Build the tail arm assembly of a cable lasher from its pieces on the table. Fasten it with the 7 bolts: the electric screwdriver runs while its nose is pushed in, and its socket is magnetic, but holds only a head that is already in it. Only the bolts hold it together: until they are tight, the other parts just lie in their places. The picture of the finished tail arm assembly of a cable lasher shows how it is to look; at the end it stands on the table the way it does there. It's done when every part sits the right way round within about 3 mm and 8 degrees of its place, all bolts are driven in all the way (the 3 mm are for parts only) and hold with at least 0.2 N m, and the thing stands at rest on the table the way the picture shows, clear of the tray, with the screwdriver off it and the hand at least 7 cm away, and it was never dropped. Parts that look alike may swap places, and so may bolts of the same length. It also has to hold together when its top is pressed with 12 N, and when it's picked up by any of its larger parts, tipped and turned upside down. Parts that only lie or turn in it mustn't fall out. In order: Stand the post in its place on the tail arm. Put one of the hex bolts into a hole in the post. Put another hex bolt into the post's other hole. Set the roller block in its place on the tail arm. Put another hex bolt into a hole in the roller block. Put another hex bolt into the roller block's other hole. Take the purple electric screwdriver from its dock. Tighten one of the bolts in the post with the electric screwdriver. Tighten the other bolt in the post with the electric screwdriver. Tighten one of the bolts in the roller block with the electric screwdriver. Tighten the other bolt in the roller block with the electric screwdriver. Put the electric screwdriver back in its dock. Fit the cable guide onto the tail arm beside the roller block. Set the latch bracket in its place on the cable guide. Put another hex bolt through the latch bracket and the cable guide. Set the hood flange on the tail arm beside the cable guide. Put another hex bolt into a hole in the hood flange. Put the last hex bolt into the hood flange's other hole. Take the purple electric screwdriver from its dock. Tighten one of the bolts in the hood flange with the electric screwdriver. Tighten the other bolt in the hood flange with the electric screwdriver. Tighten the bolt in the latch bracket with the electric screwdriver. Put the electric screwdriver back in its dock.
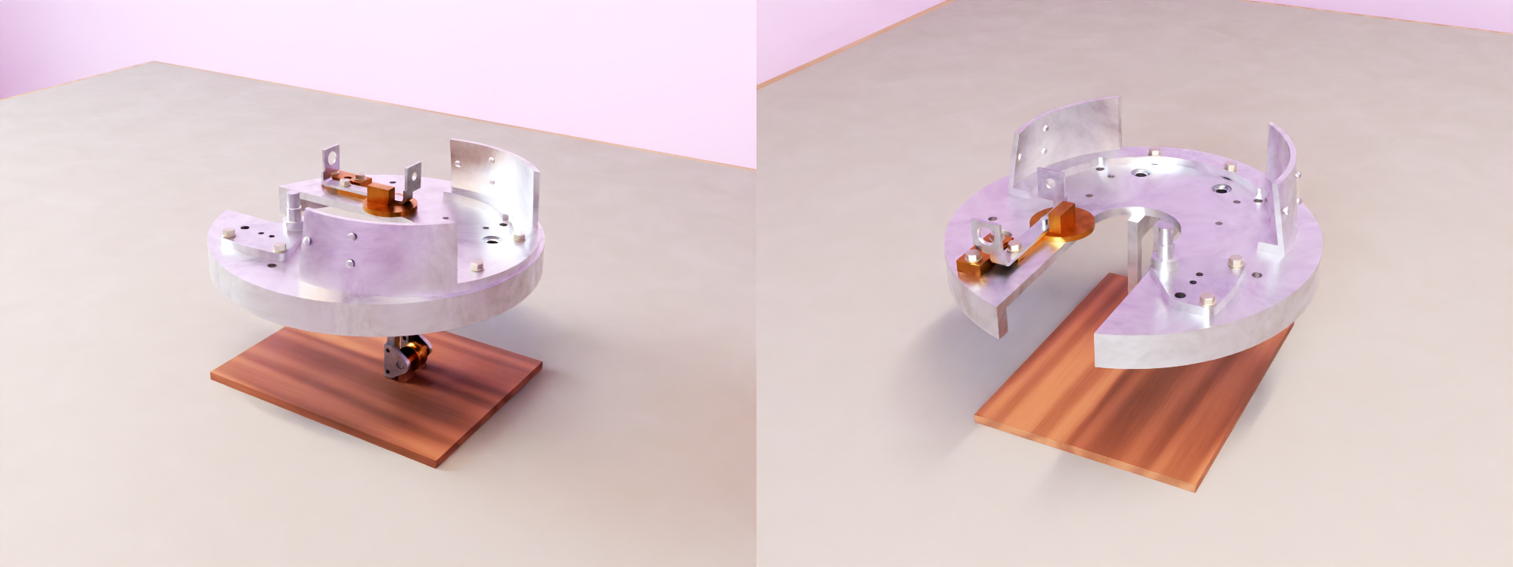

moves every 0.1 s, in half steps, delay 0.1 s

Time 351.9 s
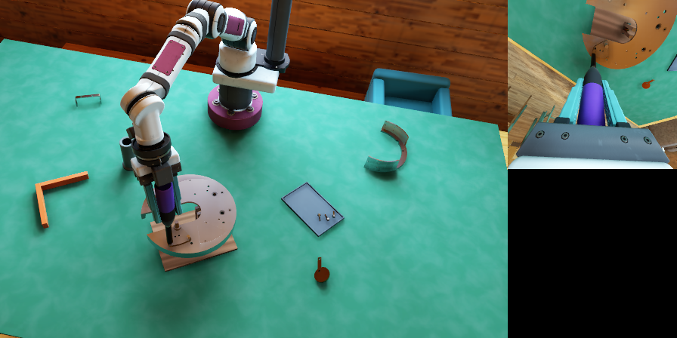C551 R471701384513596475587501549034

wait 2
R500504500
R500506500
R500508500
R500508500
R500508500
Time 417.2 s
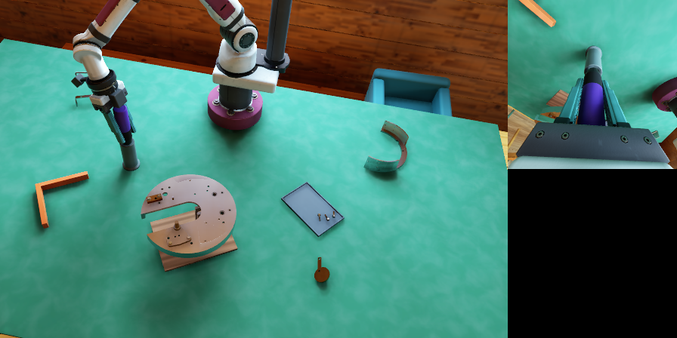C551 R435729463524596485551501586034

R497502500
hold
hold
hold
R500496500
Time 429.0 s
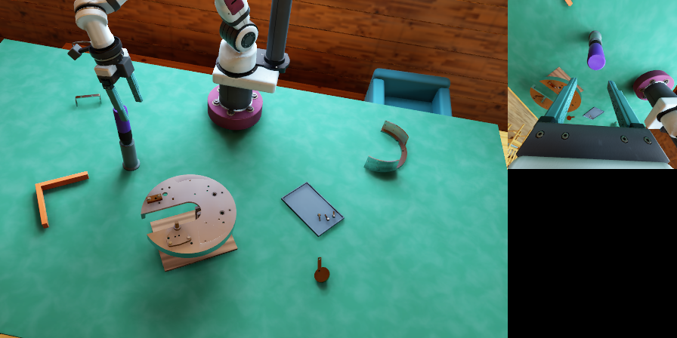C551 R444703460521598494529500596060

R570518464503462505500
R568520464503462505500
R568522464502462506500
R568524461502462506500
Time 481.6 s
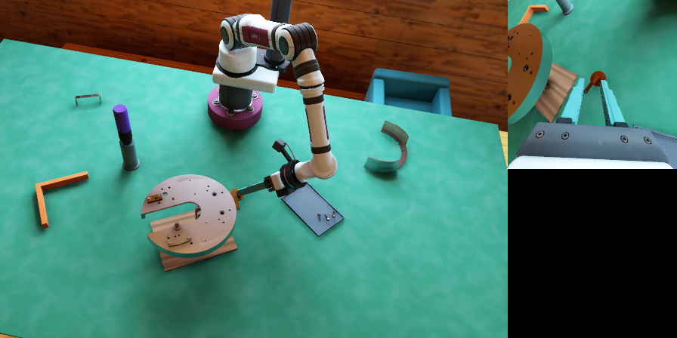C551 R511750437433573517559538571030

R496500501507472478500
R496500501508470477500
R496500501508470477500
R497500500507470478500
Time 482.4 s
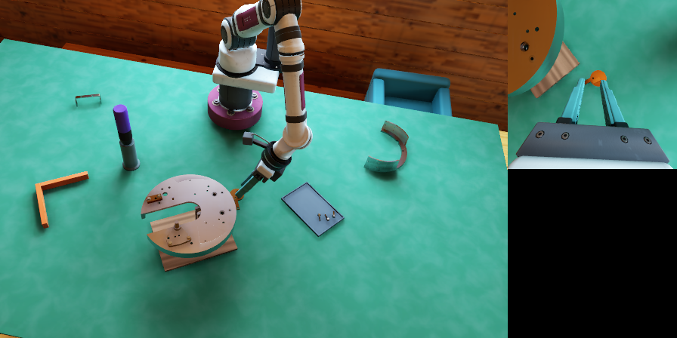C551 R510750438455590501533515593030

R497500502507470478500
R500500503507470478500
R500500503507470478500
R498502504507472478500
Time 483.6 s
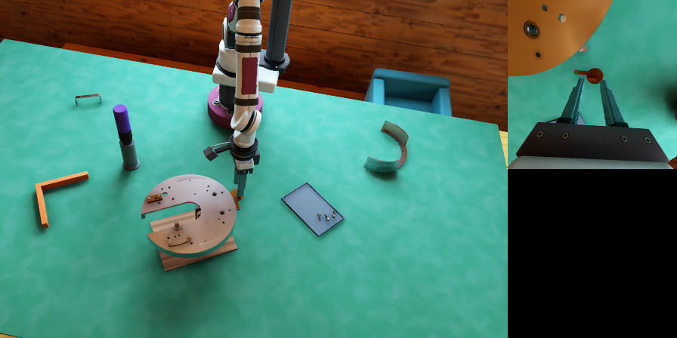C551 R508750441500600499476501597030

hold
hold
hold
hold
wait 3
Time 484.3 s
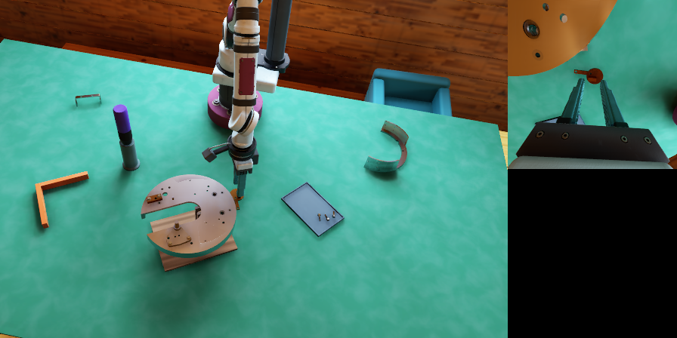C551 R508750440501600499476501597030

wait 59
R500502500
R501514502500502500500
R503526500500504500500
R503528500500504500500
R500524500
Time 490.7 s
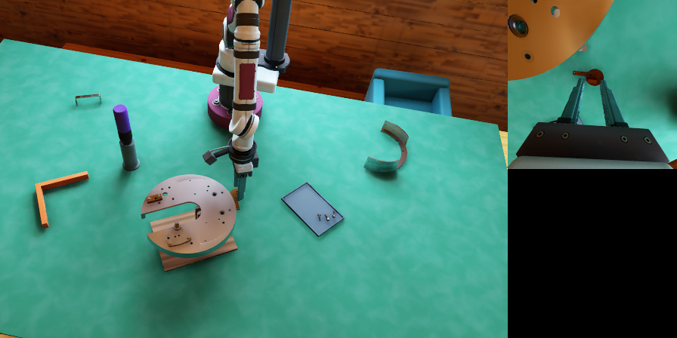C551 R508754441501600499477501597030

R500518500500502500500
R500512500
R500508500
R500508500
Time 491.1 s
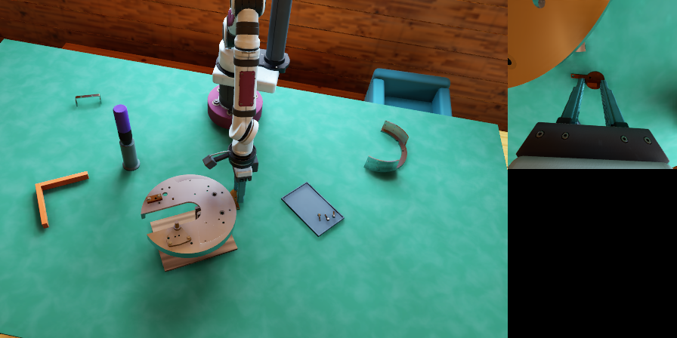C551 R508758441500600499478501598030

hold
hold
R500502500500500500470
hold
hold
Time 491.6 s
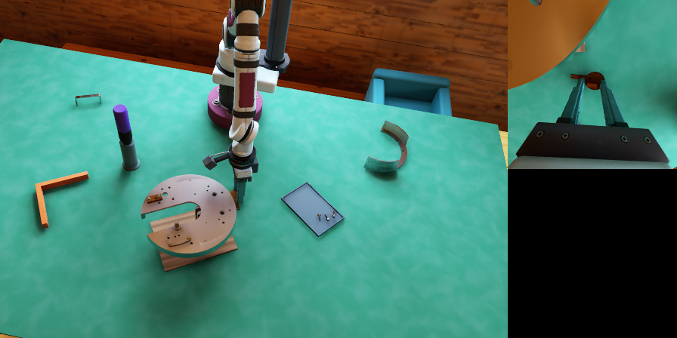C551 R508758441500600499479501598027

hold
hold
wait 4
R500496500
R500486500
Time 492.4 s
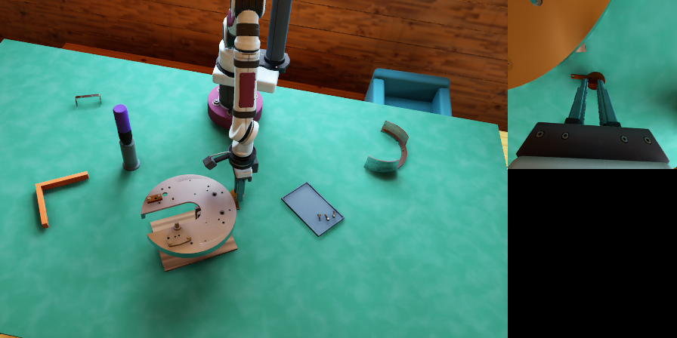C551 R508758441500600499478501598017

R500472500
R500462500
R500468500
hold
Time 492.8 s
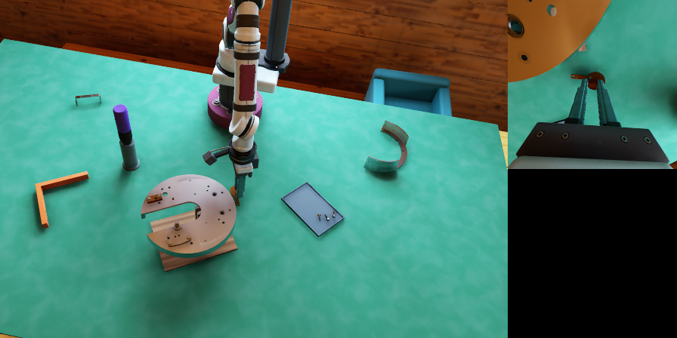C551 R508752440500600499478501598017

R500496500
hold
R500500500
hold
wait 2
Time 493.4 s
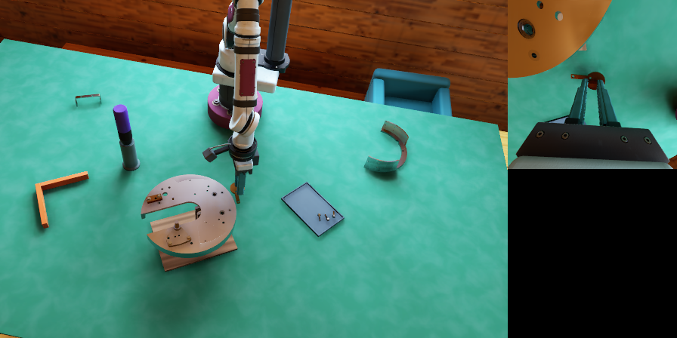C551 R508751441500600499478501598017

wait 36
R500492500
R498476501500502500500
R495456503500506500500
R489434508500514500500
R484420512501522502500
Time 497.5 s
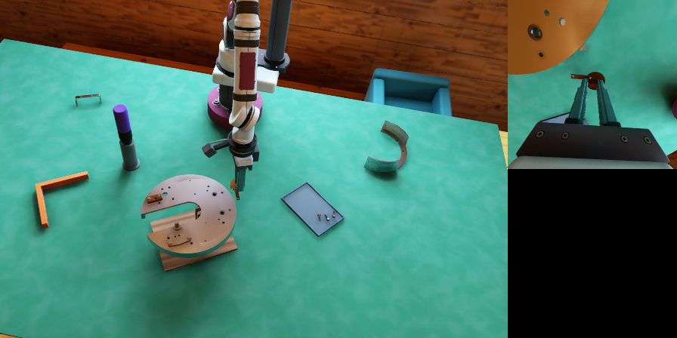C551 R508744441501600499482501598017

R478418511503530500500
R474426509503536500500
R473436507502538499500
R472446503501538502500
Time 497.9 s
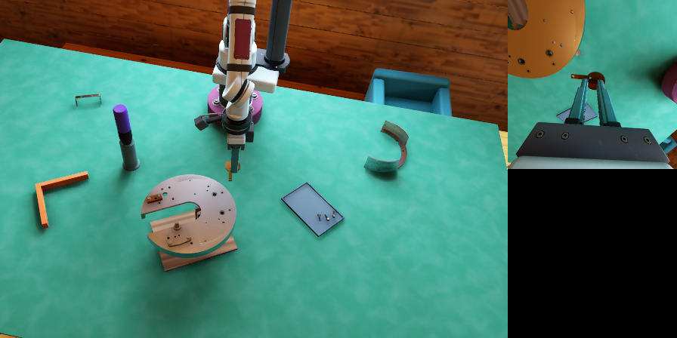C551 R503727443501600499505501600017

R470454497501540502500
R470460492501540502500
R471464487500538500500
R470468482500538500500
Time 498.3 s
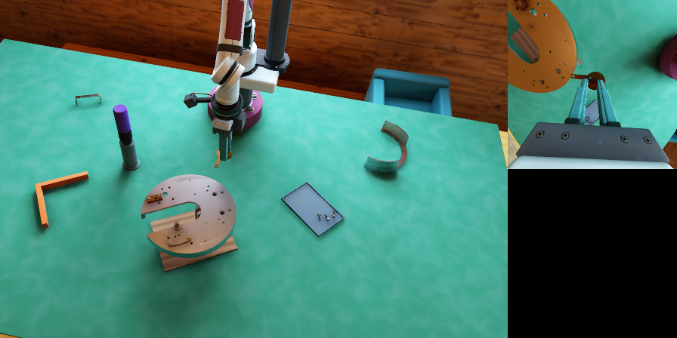C551 R497718442500600499533501594017

R469474478501538502500
R469478473501538502500
R465482468500538500500
R462486464500540500500
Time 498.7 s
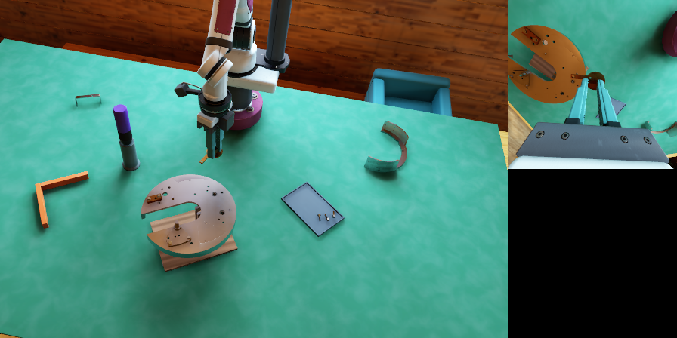C551 R490712436500600500558500581017

R461490459498538501500
R459496456498538501500
R455504451498538501500
R453516448498538501500
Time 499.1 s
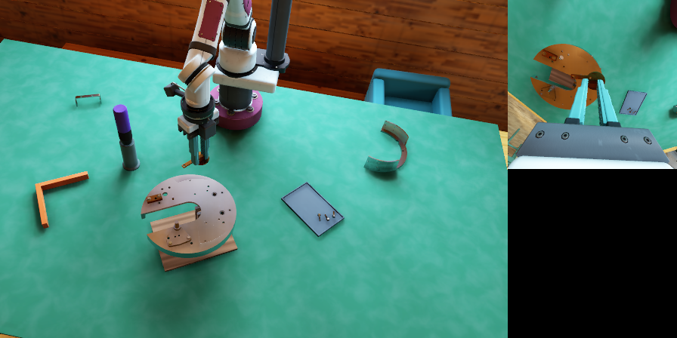C551 R483710428501600500577500564017

R449534446498536501500
R452550450498532501500
R468562466498522501500
R483560483497512502500
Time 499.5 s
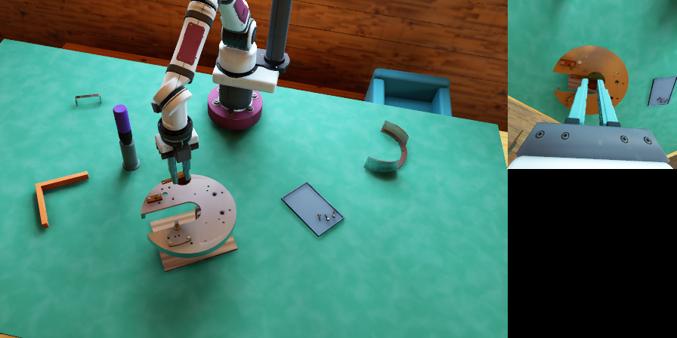C551 R472719416501600500592499540017

R493546493
R499530498
hold
hold
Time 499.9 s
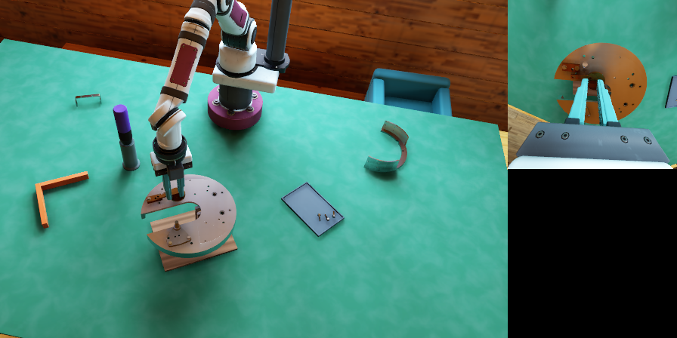C551 R470727415500600499593500537017

hold
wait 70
R497500500501500502500
R499500498
R502500499502500499500
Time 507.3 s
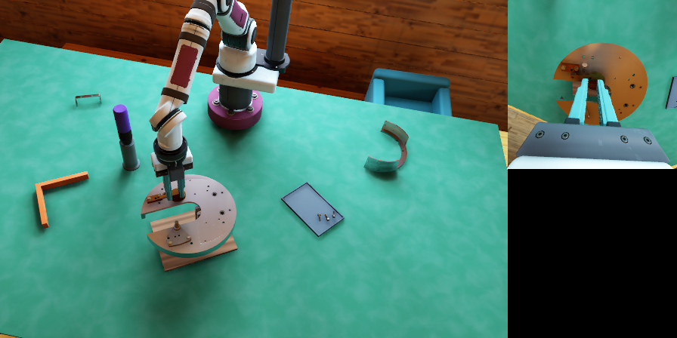C551 R470727415499600500593501537017

R502502499
R500506500
R501508502
R500506500
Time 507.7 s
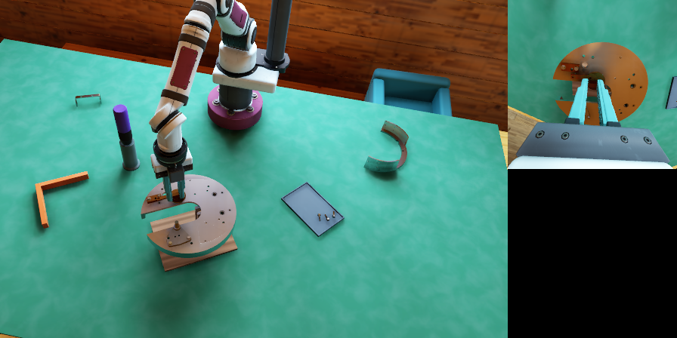C551 R470728414500600500593500537017

R500504500
R500504500
R500504500
R500504500
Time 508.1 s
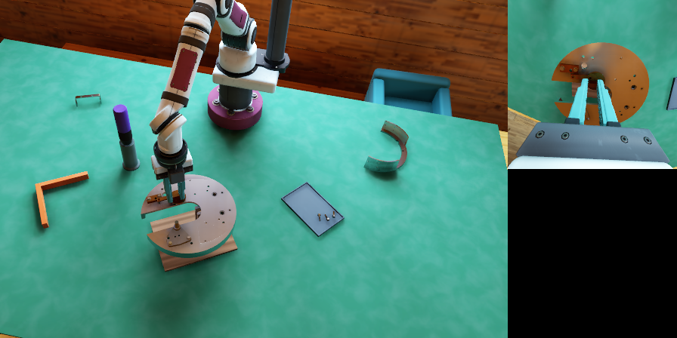C551 R470729415500600500593500537017

R500506500
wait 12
R499504498
R498504501
R500504503
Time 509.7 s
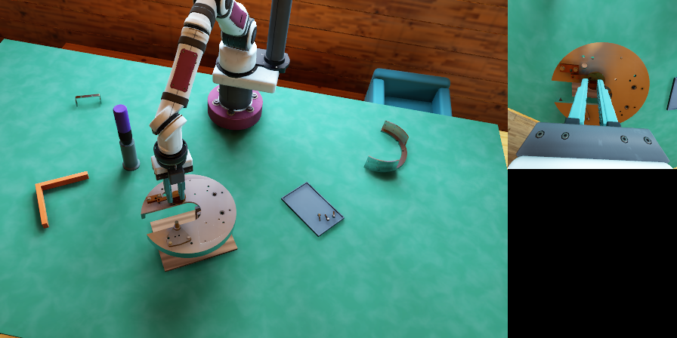C551 R470729414500600500593500537017

R502504503
hold
R503504500
R504504499
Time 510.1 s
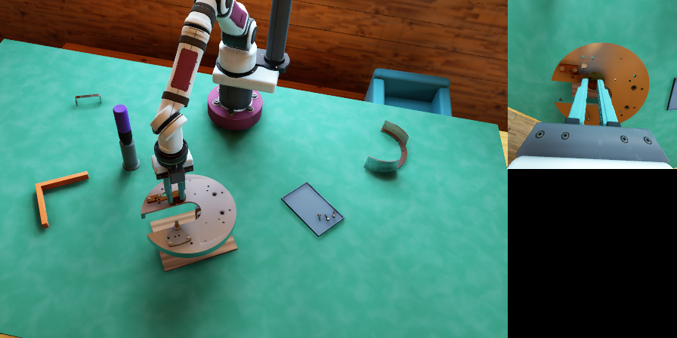C551 R470729415499600500593500537017

R503504498
R500504497
R498504497
R496504498
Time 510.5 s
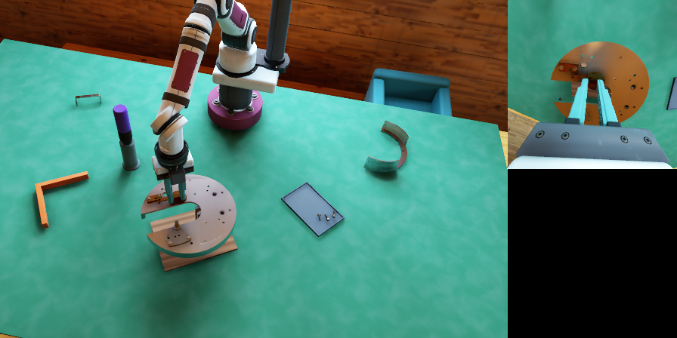C551 R471729414500600500593500537017

R496504501
R494504502
R495504503
R498504504
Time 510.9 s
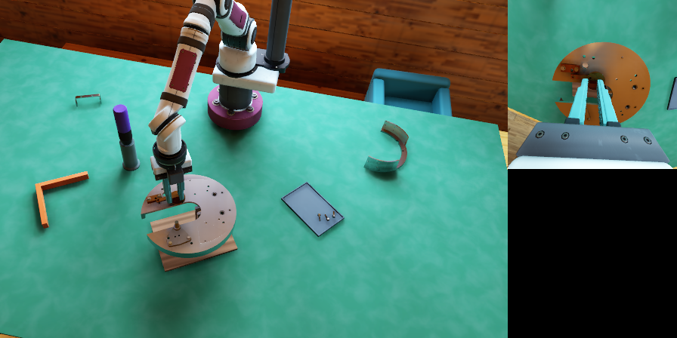C551 R470729414500600500593500537017

R501504504
hold
R503504505
R505504507
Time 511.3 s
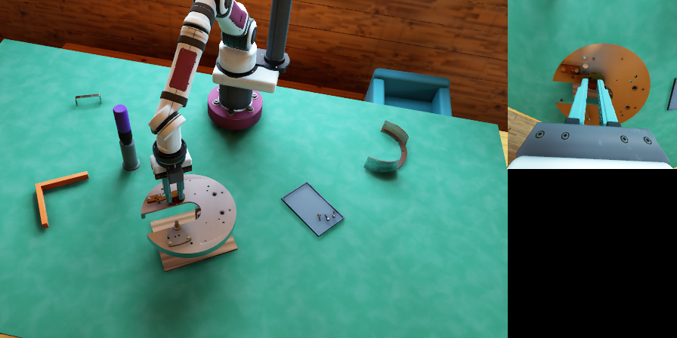C551 R470729415500600500593500537017

R505504504
R506504501
R504504499
R503504498
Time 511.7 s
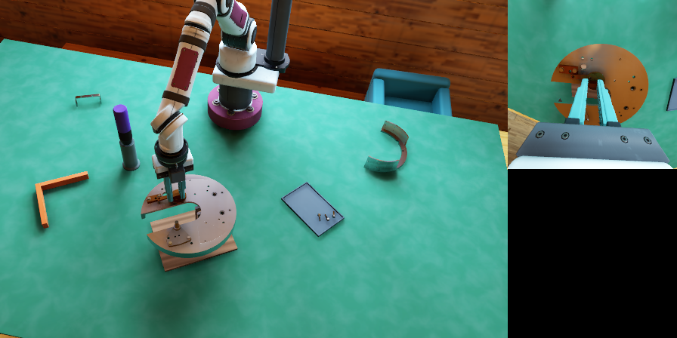C551 R471729415500600500593500537017

R503504498
hold
R502504499
R500504497
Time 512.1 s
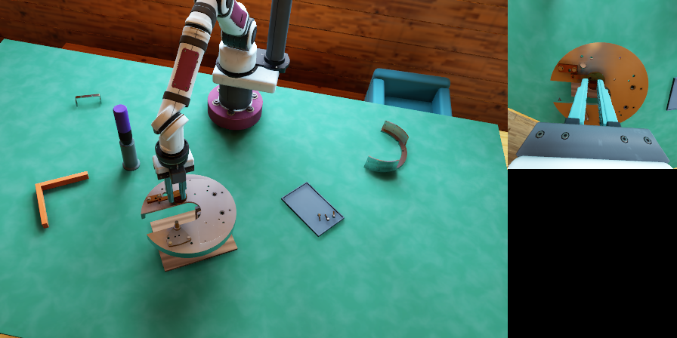C551 R471729415500600500593500537017

R502504496
R500504497
R498504497
hold
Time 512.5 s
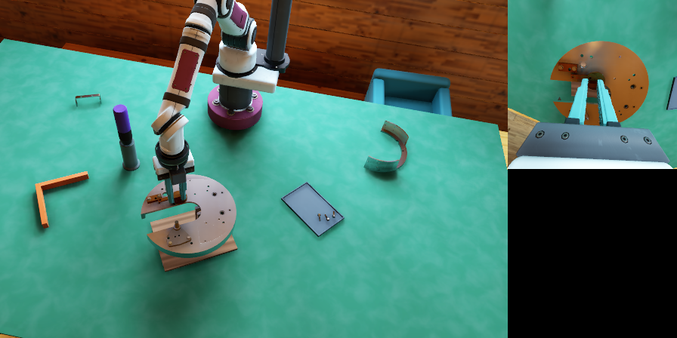C551 R471729414500600500593500537017

R496504498
R496504498
R494504499
hold
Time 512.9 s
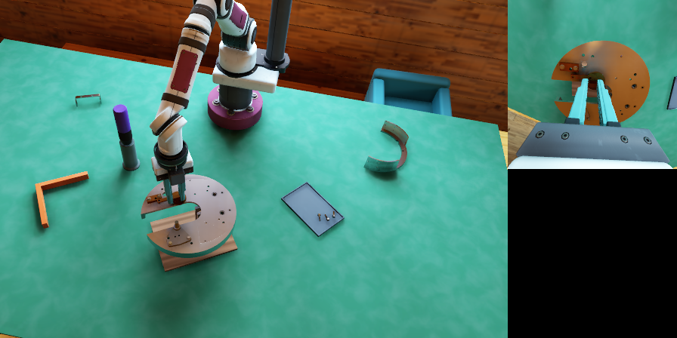C551 R470729414500600500593500537017

R496504501
R497502502
R498504504
R498504504
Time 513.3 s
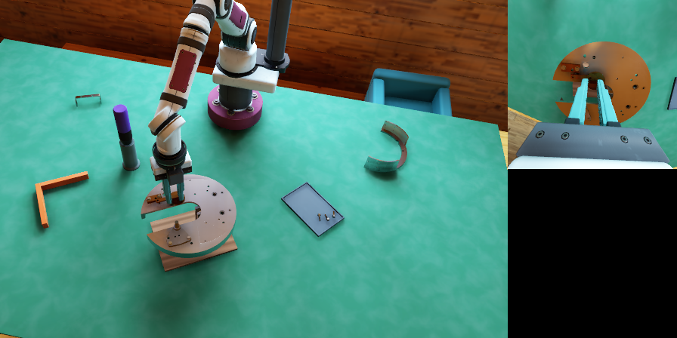C551 R470729414500600500593500537017

R498504504
R499504506
R501504504
R502504503
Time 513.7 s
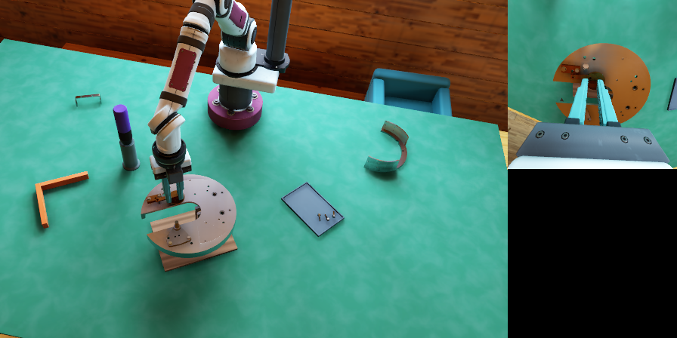C551 R470729415500600500593500537017

R503504505
hold
R504504502
R504504502
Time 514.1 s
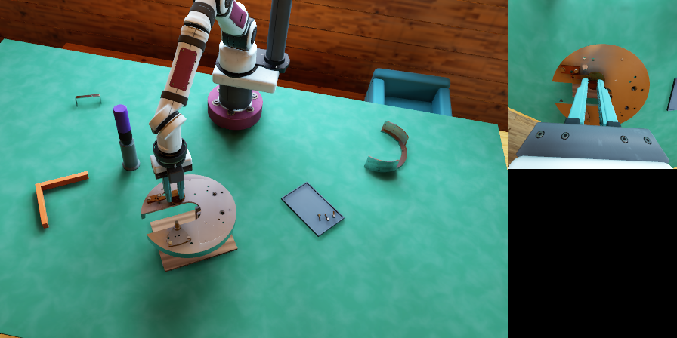C551 R470729415500600500593500537017

R505504504
R504504502
R504504499
hold
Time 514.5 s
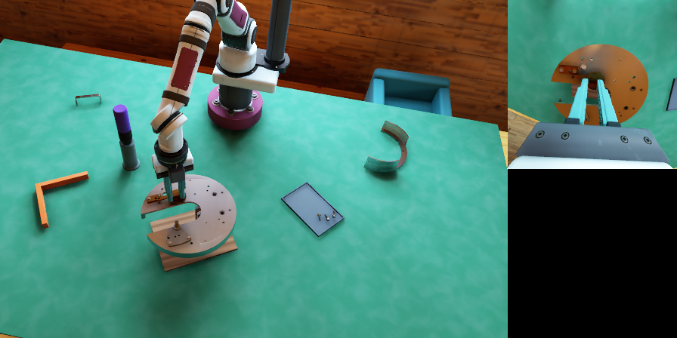C551 R471729415500600500593500537017

R503504498
hold
R503504498
R502504496
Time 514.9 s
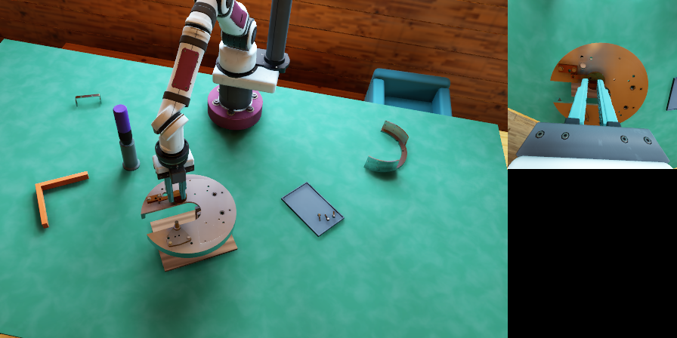C551 R471729415499600500593500537017

hold
R499504498
R498504497
R497502495
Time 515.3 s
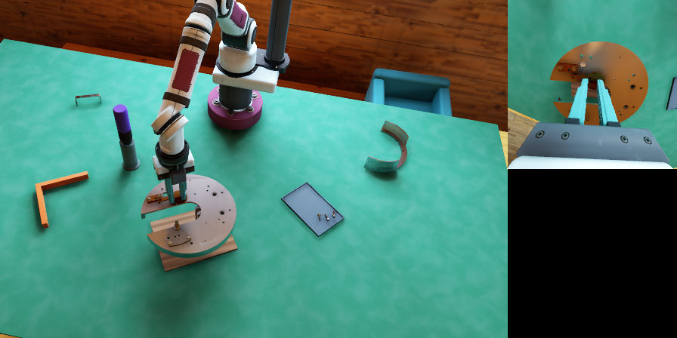C551 R471729414500600500593500537017

hold
R496504498
R496504501
R496504501
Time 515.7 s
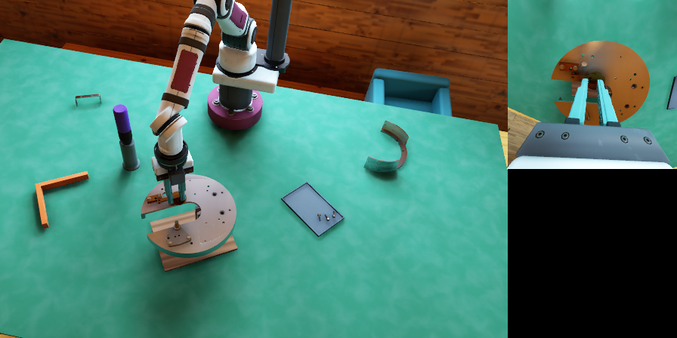C551 R471729414500600500593500537017

R497502502
R495502503
R498504504
R501504504
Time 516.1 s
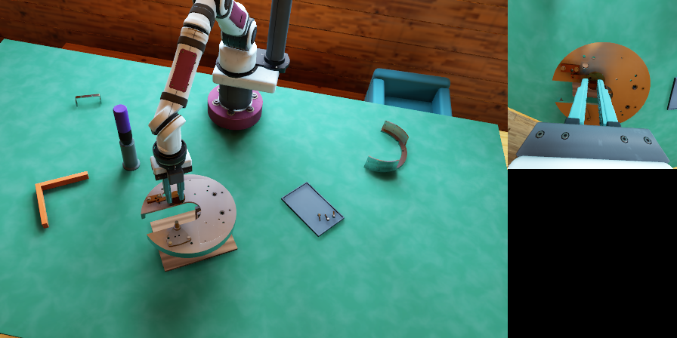C551 R470729414500600500593500537017

R505504504
R504504502502502499500
R503502500502504499500
R502504499500502500500
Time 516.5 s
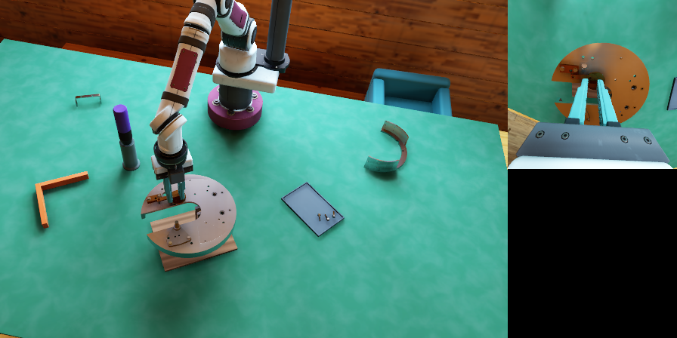C551 R470729415500600500593500536017

R502504499500496500500
R500504500500492500500
R500502500500496500500
R502502499500504500500
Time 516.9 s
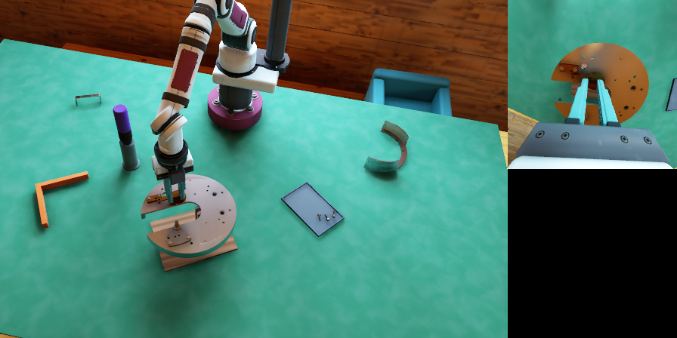C551 R471729415499600501592500538017

R499504498500508500500
R499504498499504498500
R499504498499496498500
R497502500500492500500
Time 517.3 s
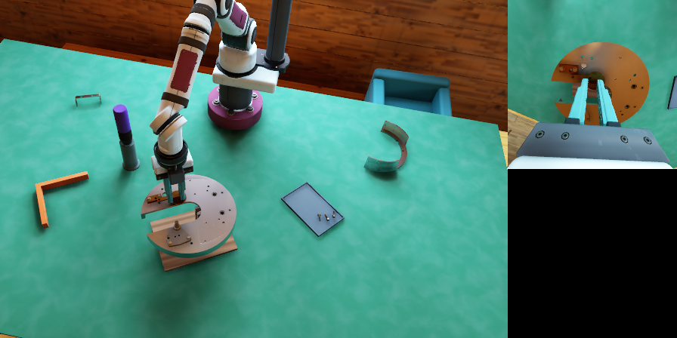C551 R471729414500600501593500536017

hold
R500500500498500501500
R500502500
R500502500
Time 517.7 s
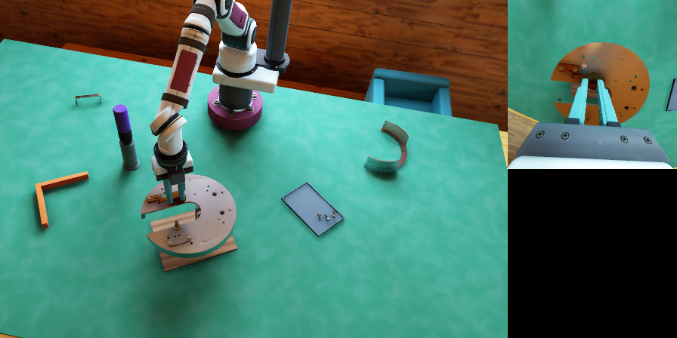C551 R471730414500600500593500538017

R500504500
R500504500
R500504500
R499504498
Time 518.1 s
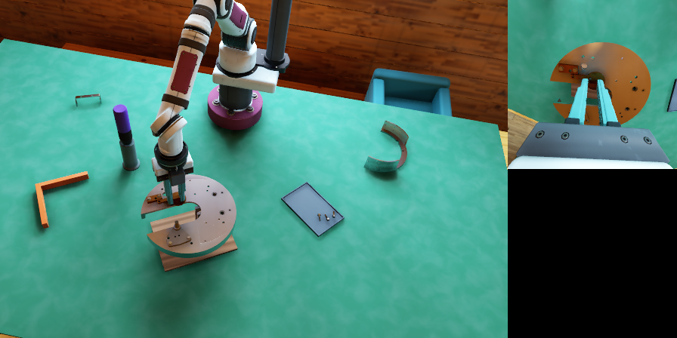C551 R471731414500600500593500538017

R500504500499500498500
R500504500
R500504500
R502506499
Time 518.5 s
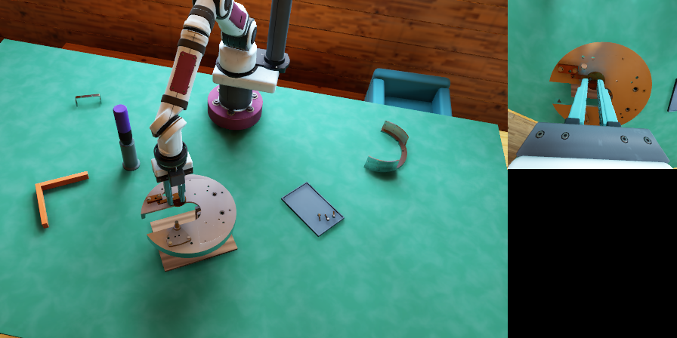C551 R470732414500600499593500538017

hold
hold
R500506500
R501506502498500501500
R501504502
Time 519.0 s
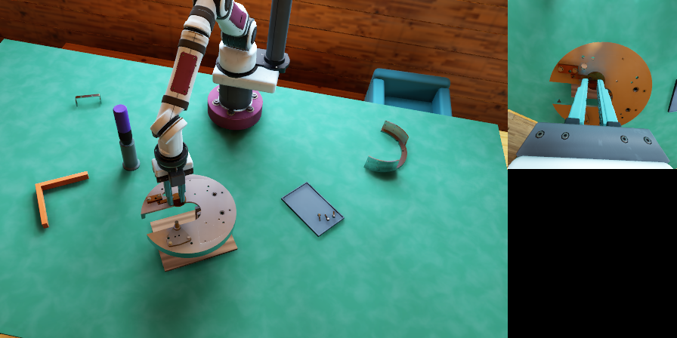C551 R471732414499600499593501538017

hold
R500500500
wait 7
R500500500500500500515
R500500500500500500508
hold
hold
hold
hold
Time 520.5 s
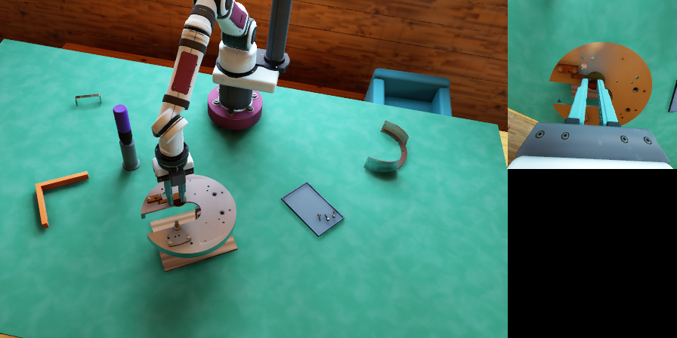C551 R471732414499600499593501538024

hold
hold
R500492500
R500476500
R500464500
